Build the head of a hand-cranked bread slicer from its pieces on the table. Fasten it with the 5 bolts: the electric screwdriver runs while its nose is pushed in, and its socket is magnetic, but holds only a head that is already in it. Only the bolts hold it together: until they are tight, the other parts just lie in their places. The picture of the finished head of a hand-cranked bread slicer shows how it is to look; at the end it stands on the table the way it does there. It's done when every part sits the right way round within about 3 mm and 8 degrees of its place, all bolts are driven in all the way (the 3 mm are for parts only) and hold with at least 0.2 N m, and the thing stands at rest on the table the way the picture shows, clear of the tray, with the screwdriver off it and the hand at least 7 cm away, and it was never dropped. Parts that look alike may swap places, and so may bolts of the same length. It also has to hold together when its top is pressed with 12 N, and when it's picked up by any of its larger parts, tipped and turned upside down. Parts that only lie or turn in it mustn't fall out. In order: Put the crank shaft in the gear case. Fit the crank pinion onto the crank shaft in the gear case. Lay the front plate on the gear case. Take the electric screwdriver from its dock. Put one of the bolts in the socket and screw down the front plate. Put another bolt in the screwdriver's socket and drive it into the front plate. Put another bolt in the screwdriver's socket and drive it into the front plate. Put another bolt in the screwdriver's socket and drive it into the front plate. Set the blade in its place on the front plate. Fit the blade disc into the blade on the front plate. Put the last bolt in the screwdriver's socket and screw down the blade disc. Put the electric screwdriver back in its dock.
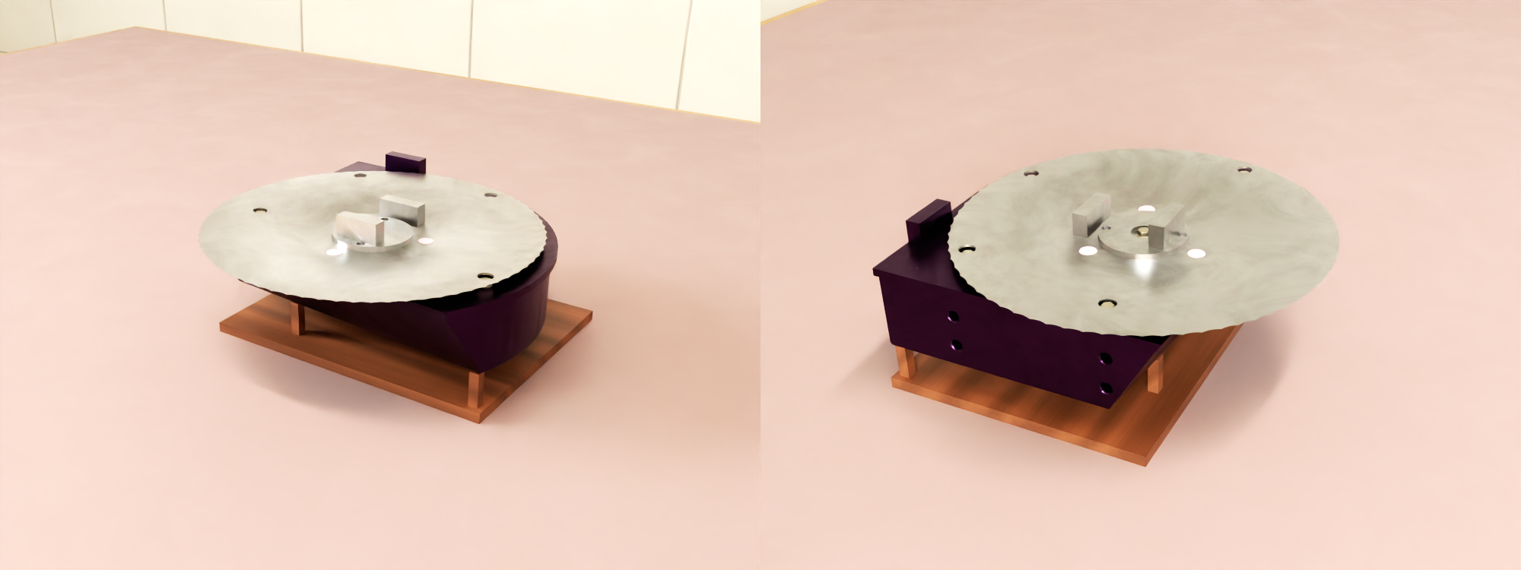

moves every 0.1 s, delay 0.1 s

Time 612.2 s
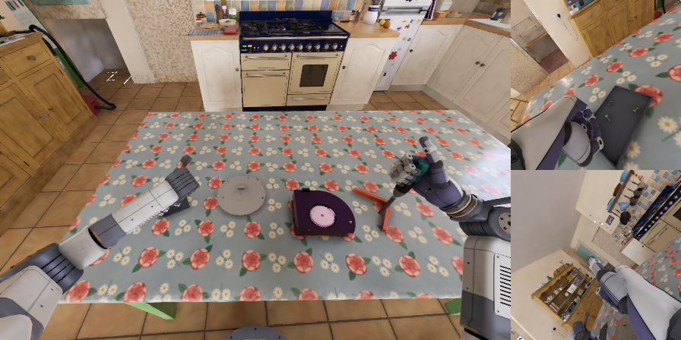C547 R576579325402483495499481598000t567594579i521543576m505540573r489537569l472540569e597628234 L424653349500598517600500499000t518459606i519447607m506455562r490457556l478458551e394608279

R461484504500495500500 L509491505501505495500
R459482505500495499500 L511494505501506494500
R460482506500496499500 L512498505501507493500
R458482505500496499500 L513500504501507493500
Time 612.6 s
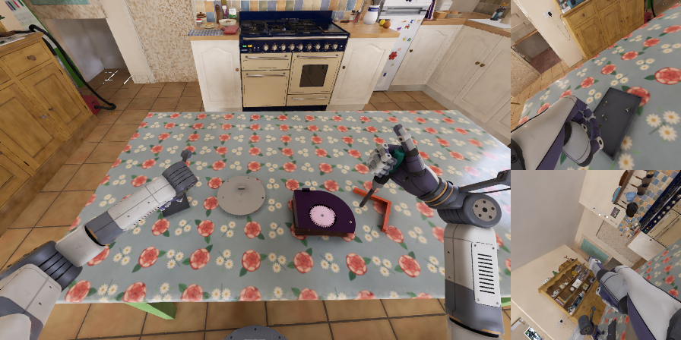C547 R561572327402483489492481598000t567594579i521543576m505540572r489537569l472540569e596629239 L428649351508598519599494492000t518459606i519447607m506455562r490457556l478458551e394607279

R457481504500495500500 L513501503502507493500e497498498
R460480504500495500500 L514501504502507493500
R462480505500496499500 L514500505502507493500
R461481505500496499500 L514500505502507492500
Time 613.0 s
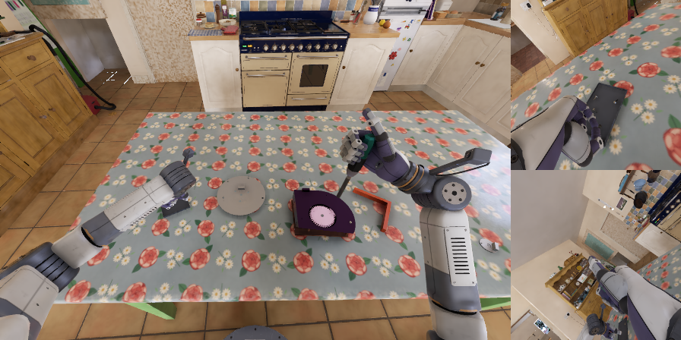C547 R543565328403482481485481597000t567594579i521543576m505540572r489537569l472540569e596628247 L434649353519596519597484481000t518459606i519447607m506455562r490457556l478458551e393607278

R459481505500496499500 L513500505502508493500
R459481506500496500500 L513501505502507493500
R459482507500496500500 L515501505502507493500
R459483506500495499500 L515501504503507493500
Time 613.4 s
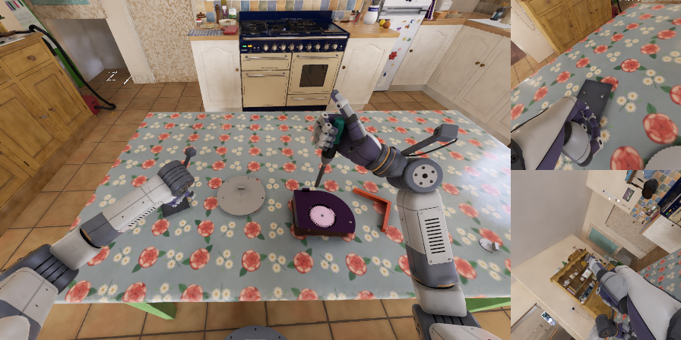C547 R526557330405483475478481596000t567594579i521543576m505540572r489537569l472540569e594626260 L440649355531593519592475471000t518459606i519447607m506455562r490457556l478458551e393607277

R459483505500495499500 L515500503503507493500
R458483505500496499500 L516500502503507492500
R458483506500496499500 L516500503503507492500
R459481506500496499500 L515500502503507493500
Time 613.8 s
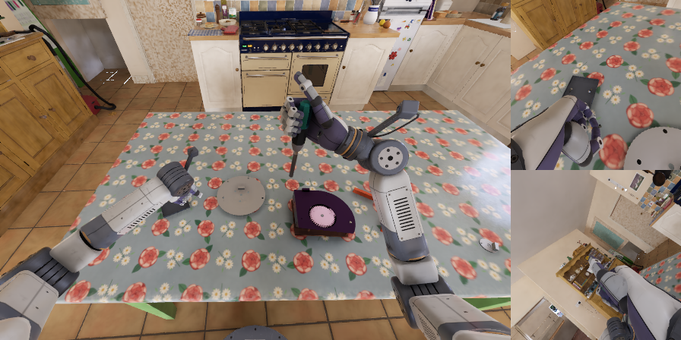C547 R509550332407483468471481594000t567594579i521543576m505540572r489537569l472540569e588623274 L447649357543588519586467460000t518459606i519447607m506455562r490457556l478458551e393608276

R459480506500496500500 L515501502503507493500
R459480506500496500500 L515500502503507493500e498500498
R459481505500496499500 L515500502503506492500
R458481505500496499500e476482529 L514499502503506492500
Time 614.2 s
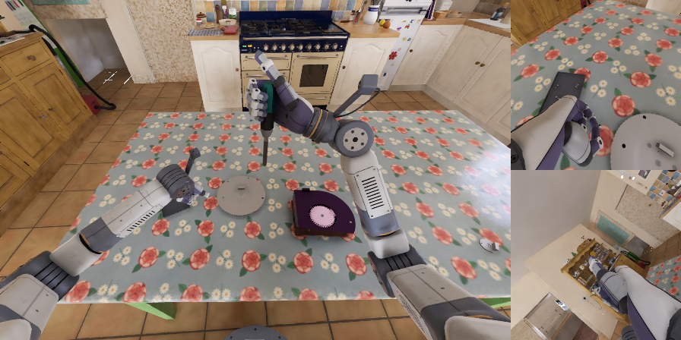C547 R491542334409483461465481592000t567594579i521543575m505540572r489537569l472540569e578618287 L454649358553583517577460450000t518459606i519447607m506455562r490457556l478458551e393609275

R461483505500496499500e486478527 L515501501503507493500
R470488504500497500500e497478522 L515500502504507493500
R482492503e503483515 L515501501504506493500
R493497502500500499500 L514501500504506493500
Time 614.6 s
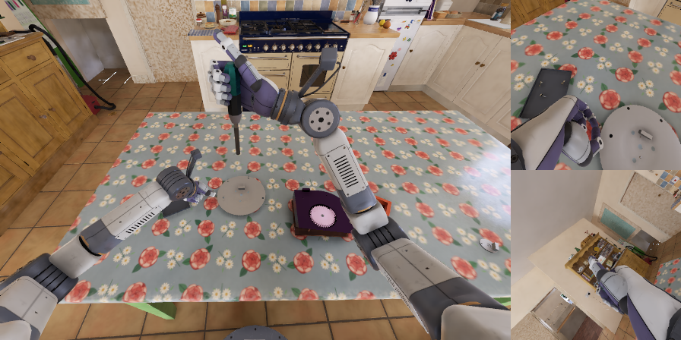C547 R476535336412483456459481589000t567594579i521543575m505540572r489537569l472540569e572609298 L461649359564576515567455441000t518459606i519447607m506455562r490457556l478458551e393610273

R499498501500500499500 L513501500504506493500
L512501501504506492500
L512501501504506492500
R500500500 L513501500504506493500
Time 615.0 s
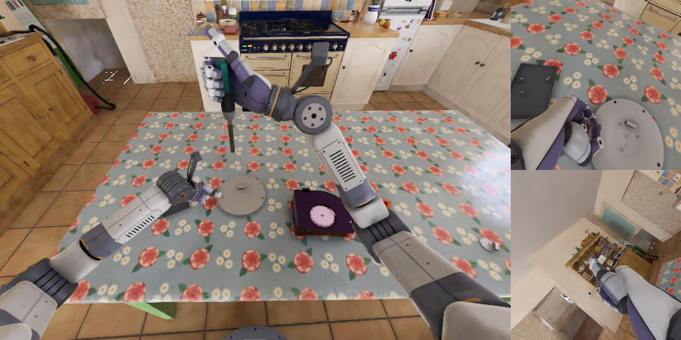C547 R474534336412483455458481589000t567594579i521543575m505540572r489537569l472540569e572607300 L467649359572568513557452433000t518459606i519447607m506455562r490457556l478458551e393611272

L513500499505505493500t501494497
L513499498505505492500
L512499498505505492500
L512499499505505493500t501494496
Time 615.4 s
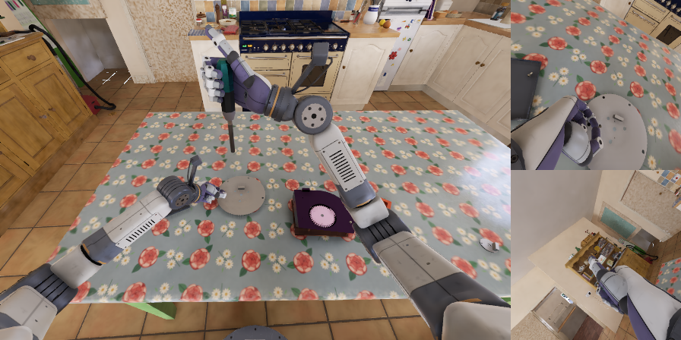C547 R474534336412483455459481589000t567594579i521543575m505540572r489537569l472540569e572607300 L473649359580558511546451426000t518459606i519447607m506455562r490457556l478458551e394613269

L512499499505505493500
L511499497505505493500
L510498497505505492500
L509497497505505492500
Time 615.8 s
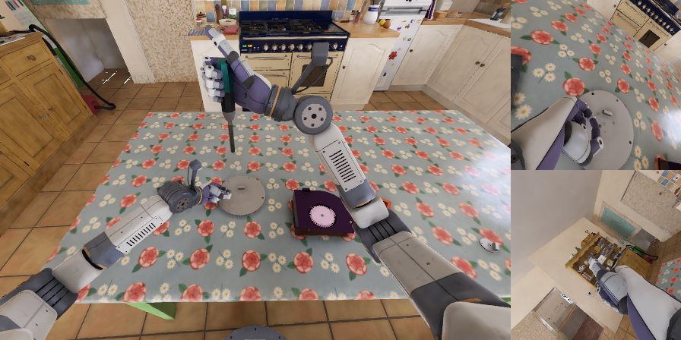C547 R474534336412483455459481589000t567594579i521543575m505540572r489537569l472540569e572607300 L478648358587549509535453419000t518459606i519447607m506455562r490457556l478458551e394614268

L509495497505505493500
L509494496506504493500
L509493496506504492500
L508492497506504492500
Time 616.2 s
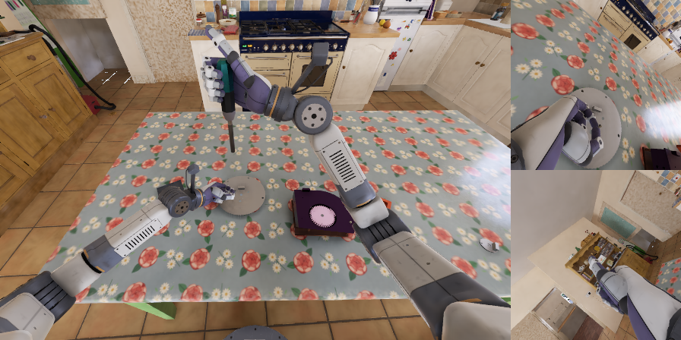C547 R474534336412483455459481589000t567594579i521543575m505540572r489537569l472540569e572607300 L483646357592539506524456413000t518459606i519447607m506455562r490457556l478458551e393615266

L507490499506504492500e495494503
L507489498505504492500
L507489497505504493500
L506488497506503493500
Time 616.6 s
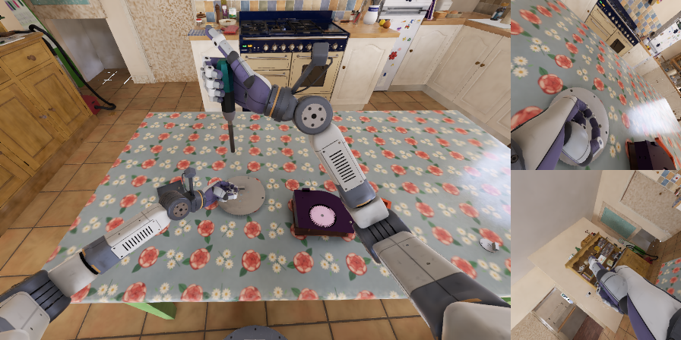C547 R474534336412483455459481589000t567594579i521543575m505540572r489537569l472540569e572607300 L486641356596527503514461409000t518459606i519447607m506455562r490457556l478458551e392613267

L505487497507503492500
L504488497506503492500
L503488497506503492500
L502488496506503493500
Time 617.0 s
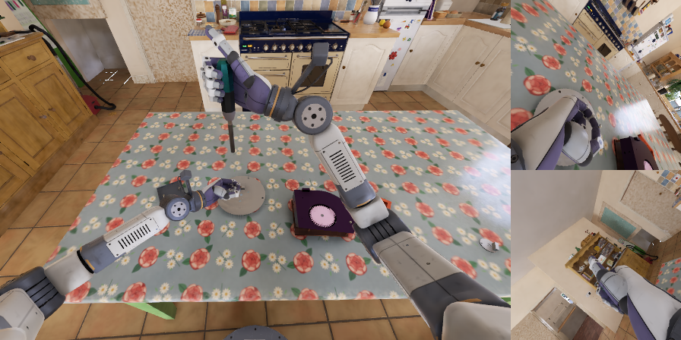C547 R474534336412483455459481589000t567594579i521543575m505540572r489537569l472540569e572607300 L488636354599516501506469405000t518459606i519447607m506455562r490457556l478458551e390611268

L502487495507502492500
L502486494507502492500
L501487494507502492500
L500486494507502492500
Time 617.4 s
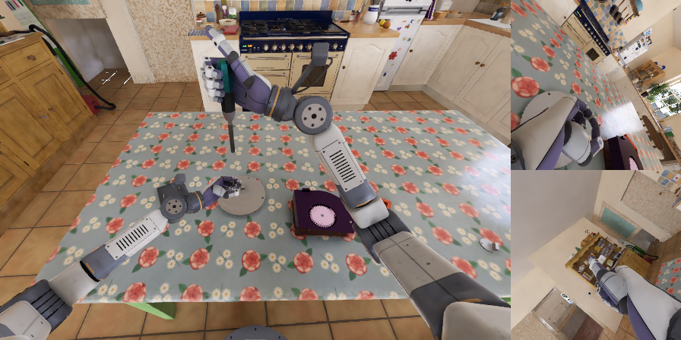C547 R474534336412483455459481589000t567594579i521543575m505540572r489537569l472540569e572607300 L489630352600505498499477403000t518459606i519447607m506455562r490457556l478458551e394617262

L500487494506502492500
L498486494507502492500
L498487494507501492500
L498486495507501492500
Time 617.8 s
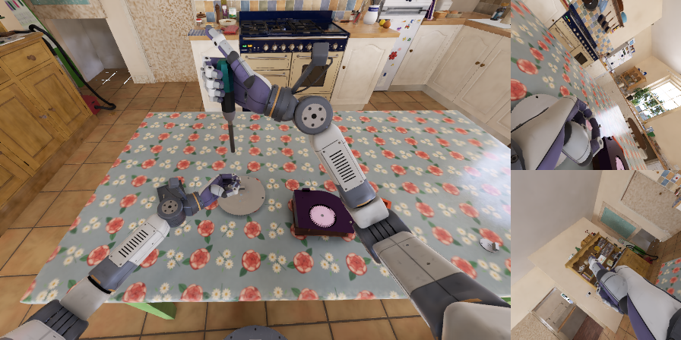C547 R474534336412483455459481589000t567594579i521543575m505540572r489537569l472540569e572607300 L489624350600495495495488401000t518459606i519447607m506455562r490457556l478458551e401625255

L501486495506501493500
L505487496505501494500
L509489497504500495500
L510490498
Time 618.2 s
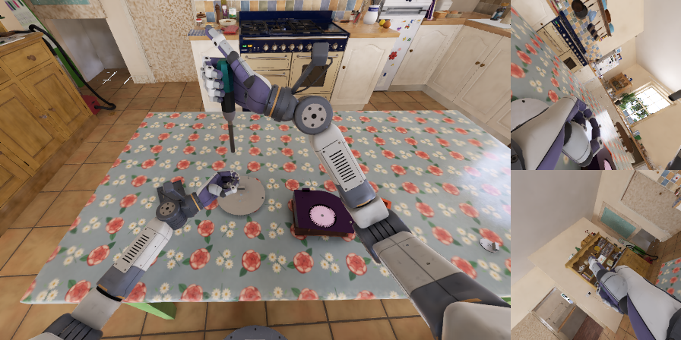C547 R474534336412483455459481589000t567594579i521543575m505540572r489537569l472540569e572607300 L489618348599485493493497400000t518459606i519447607m506455562r490457556l478458551e408629251

L511492499501500499500
L510494499
L508495500
L505497500
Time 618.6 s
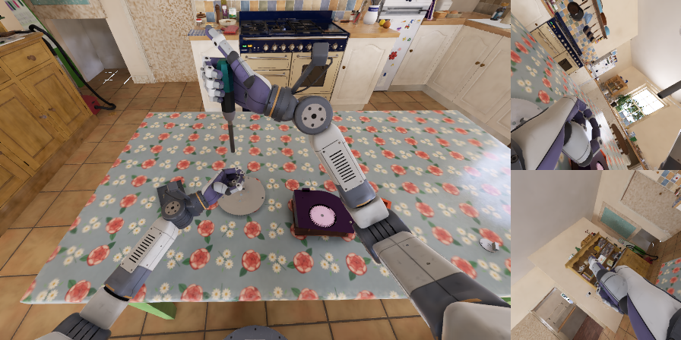C547 R474534336412483455459481589000t567594579i521543575m505540572r489537569l472540569e572607300 L494614347598483493493500400000t518459606i519447607m506455562r490457556l478458551e411630252

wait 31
Lt501494497
hold
hold
hold
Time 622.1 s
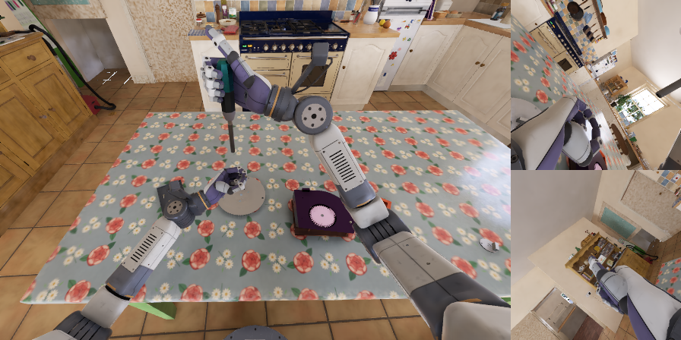C547 R474534336412483455459481589000t567594579i521543575m505540572r489537569l472540569e572607300 L495613347598483493493500400000t518459606i519447607m506455562r490457556l478458551e411630252

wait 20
R502504500500498500500 L500500500500501500500
R506514501500494499500 L500500500500504500500
R511526503501490499500 L500500500500506500500
R515534504501486499500e501511489 L499500501500507500500
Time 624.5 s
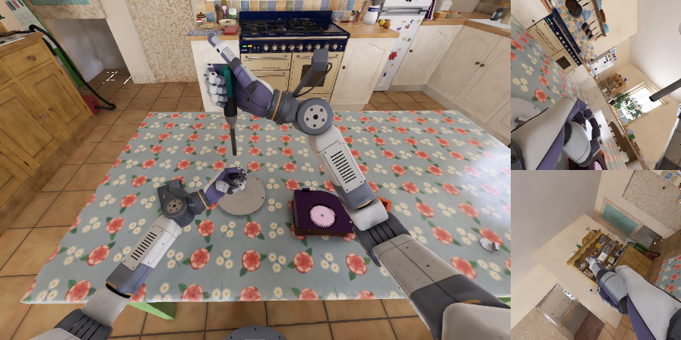C547 R475538336415483451453482587000t567594579i521543575m505540572r489537569l472540569e572608299 L495613347598483489489500401000t518459606i519447607m506455562r490457556l478458551e411630253

R516537503501485499500e506507492 L499500501500507500500
R514532502501488499500 L500500501500506500500
R509527501501493499500 L500500500500505500500
R504521500501497499500 L500499500500503500500
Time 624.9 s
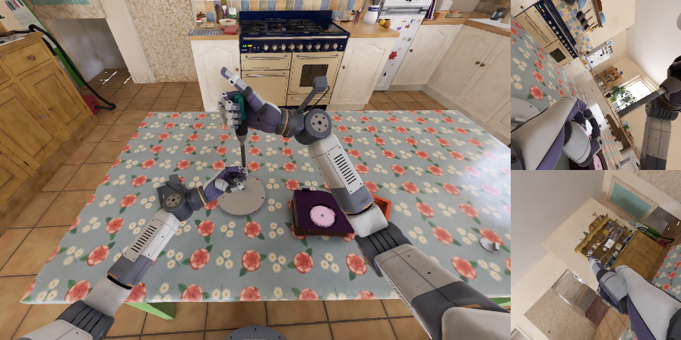C547 R482553337425484436439481577000t567594579i521543575m505540572r489537569l472540569e573612295 L495613347596483480480500402000t518459606i519447607m506455562r490457556l478458551e411629257

R501517499
hold
hold
hold
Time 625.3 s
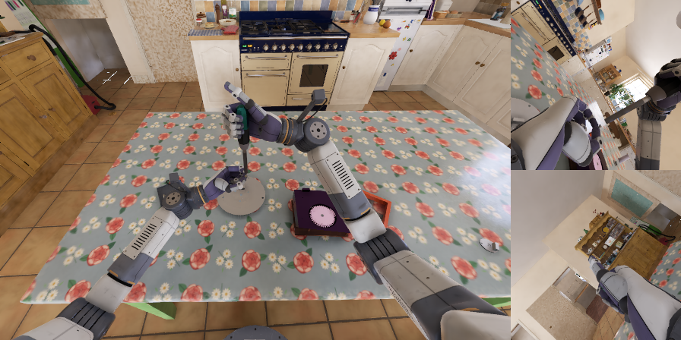C547 R483558337426485435438481576000t567594579i521543575m505540572r489537569l472540569e573615292 L495613347596483479478500402000t518459606i519447607m506455562r490457556l478458551e411629258

hold
hold
R500500500
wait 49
L500499500500497500500
L500498501500493500500
L501497500500492500500e496500492
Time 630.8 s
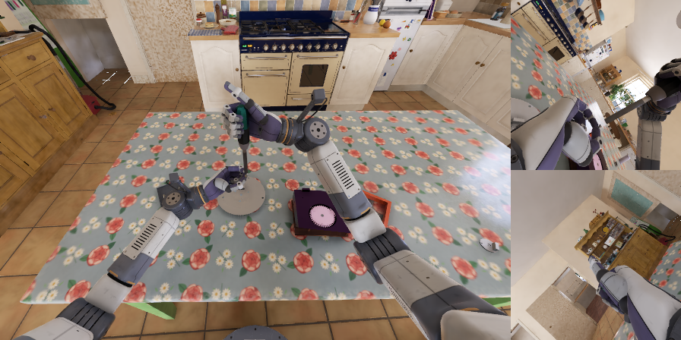C547 R483558337426485435437481576000t567594579i521543575m505540572r489537569l472540569e573615292 L495613347596483480480500402000t518459606i519447607m506455562r490457556l478458551e411629257

L501496500500493500500
hold
hold
hold
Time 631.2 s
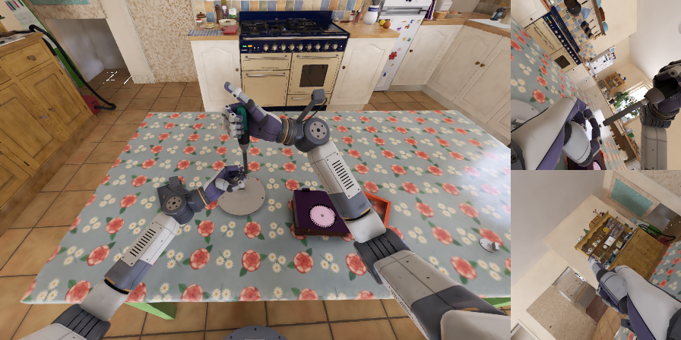C547 R483558337426485435437481576000t567594579i521543575m505540572r489537569l472540569e573615292 L495612348598483489489500401000t518459606i519447607m506455562r490457556l478458551e410629255

hold
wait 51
L501498500500502500500
L501497500500504500500
L500496500500504500500
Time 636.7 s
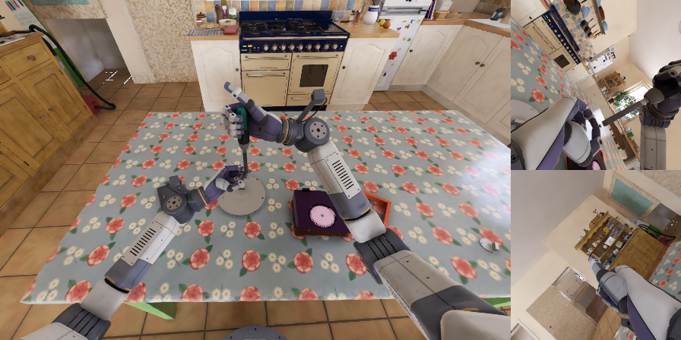C547 R483558337426485435437481576000t567594579i521543575m505540572r489537569l472540569e573615292 L495612348598483487487499401000t518459606i519447607m506455562r490457556l478458551e410629256

hold
L500498499500501500500
L500499499i501506496
hold
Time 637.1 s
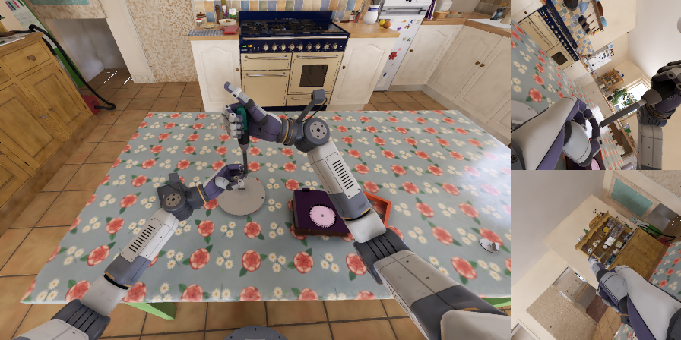C547 R483558337426485435437481576000t567594579i521543575m505540572r489537569l472540569e573615292 L495611348597483484484499401000t518459606i519447607m506455562r490457556l478458551e409628257

hold
hold
L499500500
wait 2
L500499500
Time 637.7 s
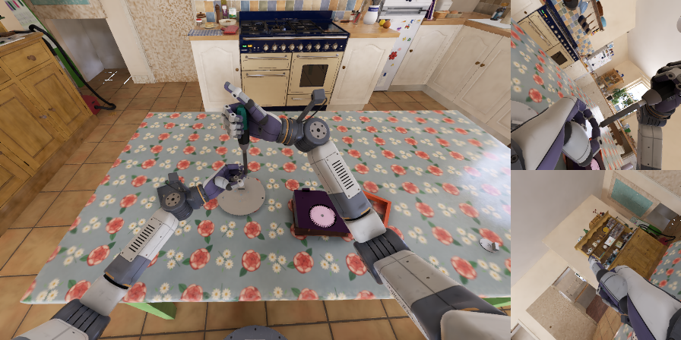C547 R482558337426485435437481576000t567594579i521543575m505540572r489537569l472540569e573615292 L495611348597483484484499401000t518459606i519447607m506455562r490457556l478458551e409628257

hold
hold
L500500500
hold
Lt500495497
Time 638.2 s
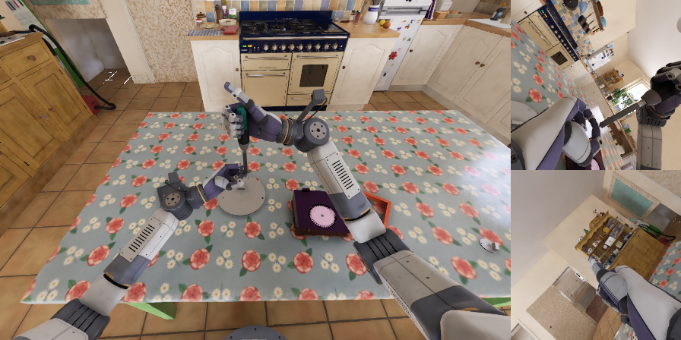C547 R482558337426485435437481576000t567594579i521543575m505540572r489537569l472540569e573615292 L495610348597483484484499401000t518459606i519447607m506455562r490457556l478458551e409628257

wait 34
L500502499
L500504499
L500505500
L500504501
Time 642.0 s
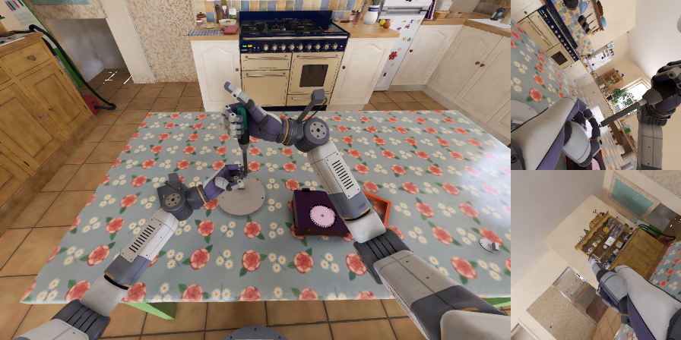C547 R483558337426485435437481576000t567594579i521543575m505540572r489537569l472540569e573615292 L495611347597483484484499401000t518459606i519447607m506455562r490457556l478458551e409628257

hold
hold
hold
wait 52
L500499500500501500500
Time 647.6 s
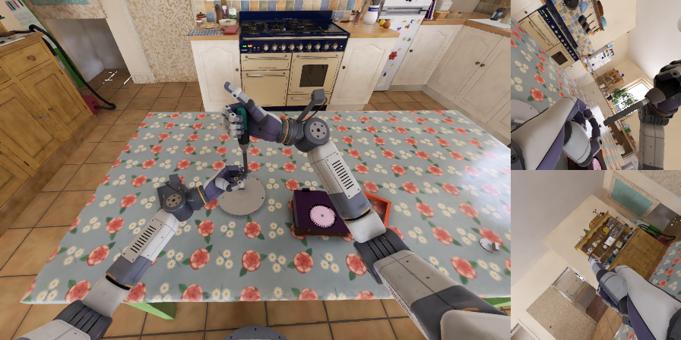C547 R483558337426485435437481576000t567594579i521543575m505540572r489537569l472540569e573615292 L495612348597483484484499401000t518459606i519447607m506455562r490457556l478458551e410629257

L500497500500502500500
L501496500500503500500
L501497500
L501498500
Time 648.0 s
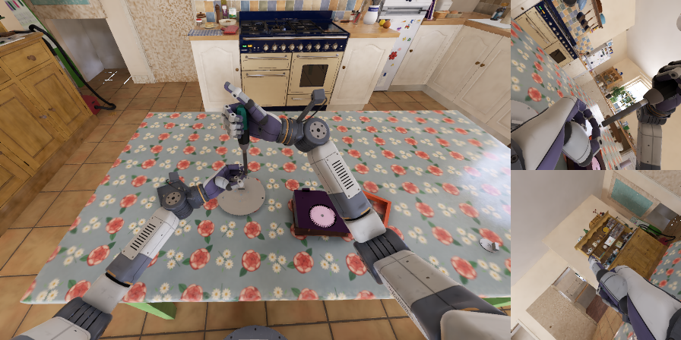C547 R483558337426485435437481576000t567594579i521543575m505540572r489537569l472540569e573615292 L495611348597483481481499402000t518459606i519447607m506455562r490457556l478458551e410628258

hold
L500499499
L499498500
hold
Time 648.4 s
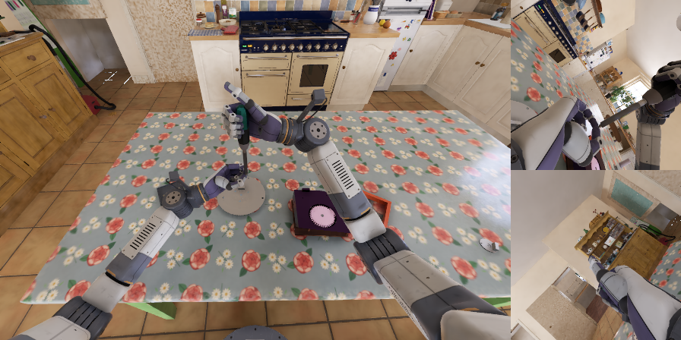C547 R483558337426485435437481576000t567594579i521543575m505540572r489537569l472540569e573615292 L495611348597483481481499402000t518459606i519447607m506455562r490457556l478458551e409628258

L500499500
hold
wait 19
Lt499495497
hold
